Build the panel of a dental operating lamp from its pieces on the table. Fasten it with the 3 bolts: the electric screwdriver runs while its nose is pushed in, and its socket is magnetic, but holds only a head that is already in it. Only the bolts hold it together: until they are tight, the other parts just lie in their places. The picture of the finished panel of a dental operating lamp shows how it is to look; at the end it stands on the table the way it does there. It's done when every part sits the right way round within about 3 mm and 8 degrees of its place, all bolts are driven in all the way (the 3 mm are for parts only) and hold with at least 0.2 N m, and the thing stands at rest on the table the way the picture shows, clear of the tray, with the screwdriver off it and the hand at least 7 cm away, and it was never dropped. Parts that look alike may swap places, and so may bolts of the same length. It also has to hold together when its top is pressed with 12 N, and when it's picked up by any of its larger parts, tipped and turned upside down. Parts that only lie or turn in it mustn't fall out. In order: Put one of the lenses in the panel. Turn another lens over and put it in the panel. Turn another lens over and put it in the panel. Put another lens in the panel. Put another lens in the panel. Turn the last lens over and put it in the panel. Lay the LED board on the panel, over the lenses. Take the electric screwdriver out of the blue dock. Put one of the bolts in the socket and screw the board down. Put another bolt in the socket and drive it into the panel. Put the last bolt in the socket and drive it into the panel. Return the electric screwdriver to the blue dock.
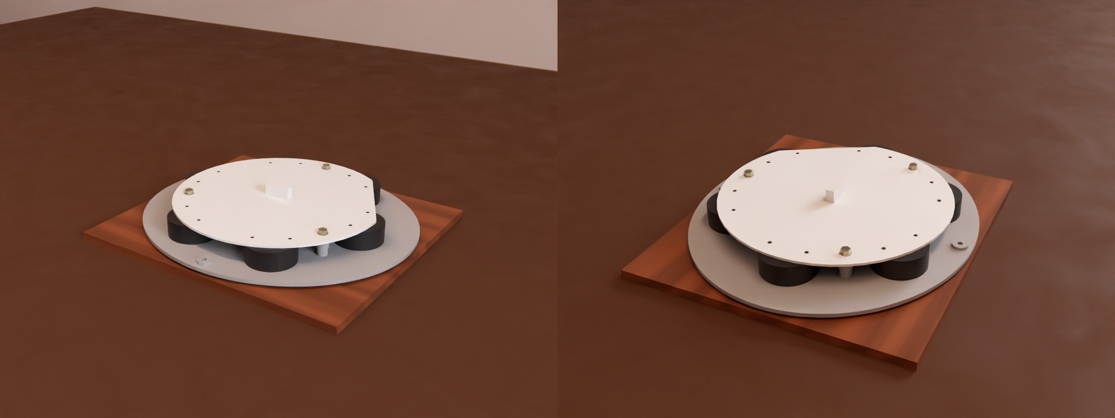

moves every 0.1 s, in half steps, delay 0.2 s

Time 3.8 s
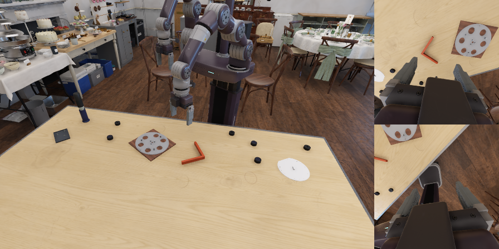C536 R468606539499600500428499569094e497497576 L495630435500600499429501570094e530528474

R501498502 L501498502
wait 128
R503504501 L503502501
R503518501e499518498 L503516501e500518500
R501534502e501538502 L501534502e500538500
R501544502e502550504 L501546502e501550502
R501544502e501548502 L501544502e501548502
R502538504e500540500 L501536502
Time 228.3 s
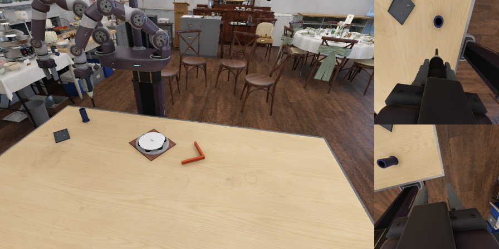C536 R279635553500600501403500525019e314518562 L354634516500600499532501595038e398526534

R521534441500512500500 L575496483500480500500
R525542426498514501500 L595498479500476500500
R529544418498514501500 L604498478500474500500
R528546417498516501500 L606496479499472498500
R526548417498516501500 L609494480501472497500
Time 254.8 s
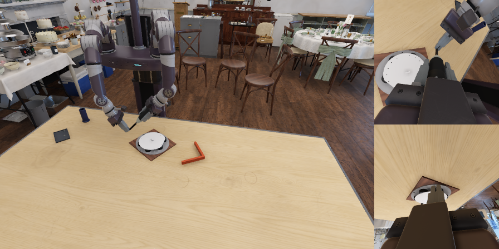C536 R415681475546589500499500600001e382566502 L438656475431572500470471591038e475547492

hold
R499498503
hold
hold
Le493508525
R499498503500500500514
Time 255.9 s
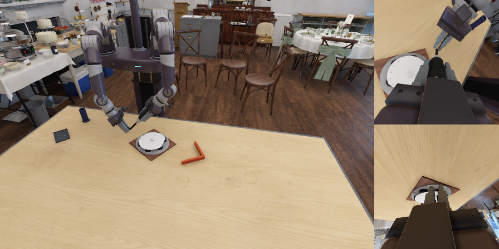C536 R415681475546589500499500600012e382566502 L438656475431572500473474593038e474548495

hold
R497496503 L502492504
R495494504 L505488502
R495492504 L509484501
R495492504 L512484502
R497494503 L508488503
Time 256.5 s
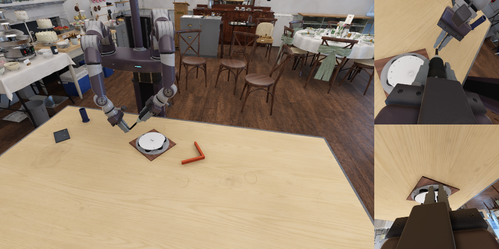C536 R414680475546589500499500600012e382566502 L439655475431572500473474593038e474547496

hold
hold
hold
hold
hold
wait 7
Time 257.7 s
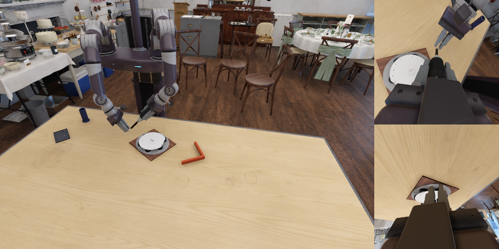C536 R414679475546589501499500600012e381565502 L441654475431572500473474593038e476546496

hold
hold
hold
hold
hold
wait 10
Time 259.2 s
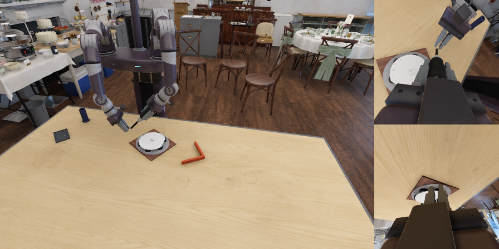C536 R414679475546589501499500600012e381565502 L441654475431572500473474593038e476546496

hold
hold
hold
hold
hold
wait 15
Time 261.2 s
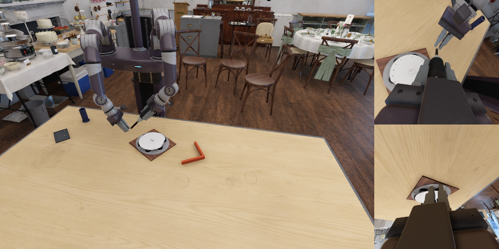C536 R414679475546589501499500600012e381565502 L441654475431572500473474593038e476546496

hold
hold
hold
hold
hold
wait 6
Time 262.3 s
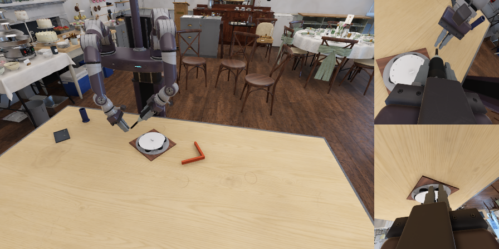C536 R414679475546589501499500600012e381565502 L441654475431572500473474593038e476546496

hold
hold
hold
hold
hold
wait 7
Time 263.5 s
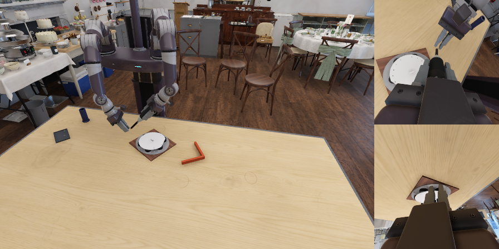C536 R414679475546589501499500600012e381565502 L441654475431572500473474593038e476546496

hold
hold
hold
hold
hold
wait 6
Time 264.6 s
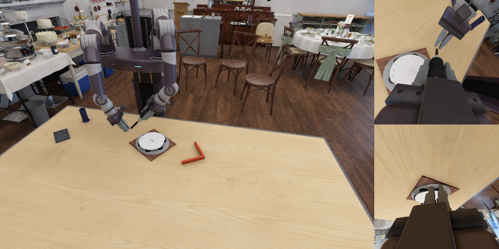C536 R414679475546589501499500600012e381565502 L441654475431572500473474593038e476546496

hold
hold
hold
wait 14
R498494501 L503492503499502498500
R498488501499500498488 L508490503498502496500
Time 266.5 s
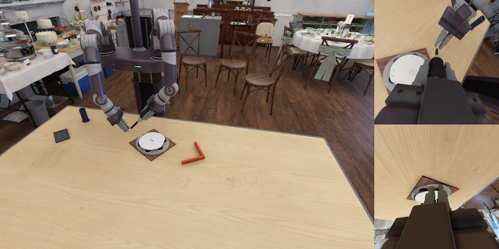C536 R414679475546589501499500600012e381565502 L441654475431572500473474593038e476546496

R515484500498504494500 L519488505496506484500
R540486496498510490500 L533486506494514470500
R565492494498514486500 L544486505493520457500
R584498493497516482500 L546490507492522451500
R593502489499516481500 L546492507491524447500
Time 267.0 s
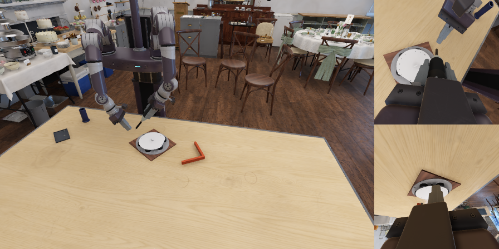C536 R422677474552586497505501600000e385564504 L448652476447585503477482596038e473538499

R595504488498518479500 L548490506490526446500
R587508489497518482500 L545492505489524448500
R572514491496514484500 L541496504491522454500
R550520496497510488500 L527504502492516466500
R525526498 L513516499494510481500
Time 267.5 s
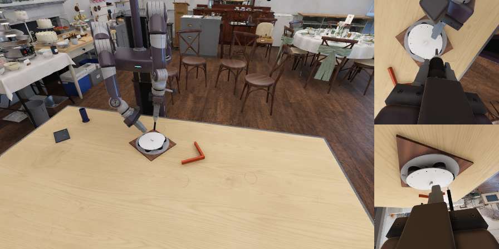C536 R443679471562577488518501598000e394571507 L459651477487599502492497600038e465529500

R509524501498502496500 L502518499
R501518502 L499512503
L499504503499500498500
R499500503
hold
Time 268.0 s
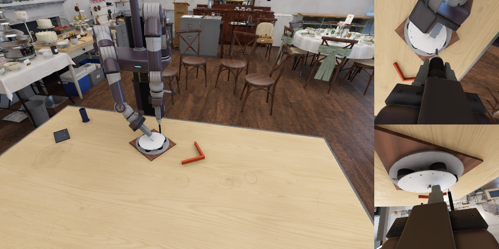C536 R449685470565575485521500598000e397580509 L462655476500600499498501600038e461530497

hold
hold
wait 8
R497502503 L499498503
R499506503 L499500503
R499508503 L500502504
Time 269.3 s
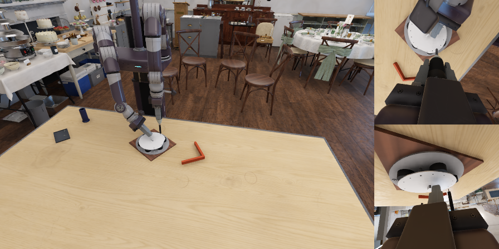C536 R449685470565574485521501598000e397581509 L462655476500600499498501600038e461530497

R499508503 L499502503
R498504501 L499502503
R498502501 L499500503
R497502503 L499500503
L498502501
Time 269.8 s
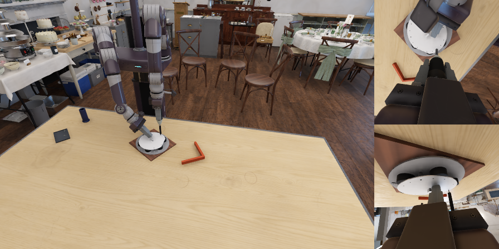C536 R449687470565574485521501598000e397583509 L462657476500600499498501600038e461532496

hold
hold
hold
hold
hold
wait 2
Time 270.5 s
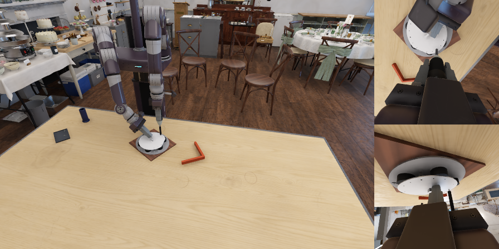C536 R449687470565574485521501598000e397583509 L462658476500600499498501600038e461533496

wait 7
L499496503
L499498503
L499500503
L499500503
hold
L499498503
hold
hold
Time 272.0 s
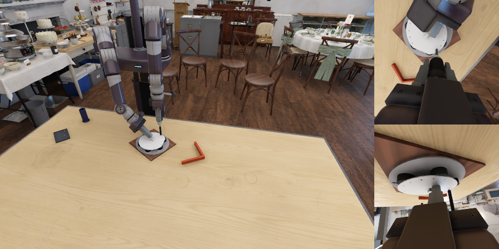C536 R449687470565574485521501598000e397583509 L463658476500600499498501600038e461533495

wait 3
L499500503
L499502503
hold
L499504503
hold
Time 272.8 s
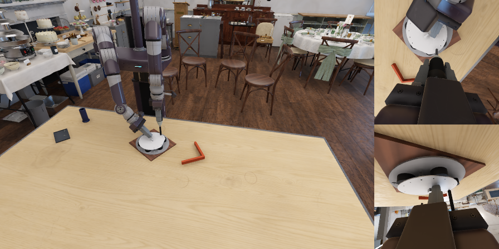C536 R449687470565574485521501598000e397583509 L463659476500600499498501600038e462534495

hold
L499504503
hold
hold
L497504503
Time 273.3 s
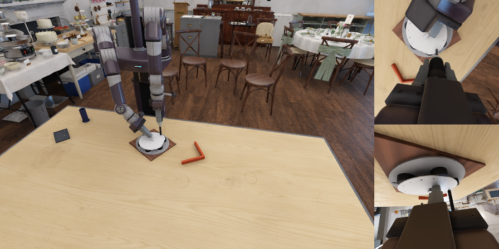C536 R449687470565574485522501598000e397583509 L463659476500600499498501600038e462534495

hold
L499504503
hold
hold
L499504503
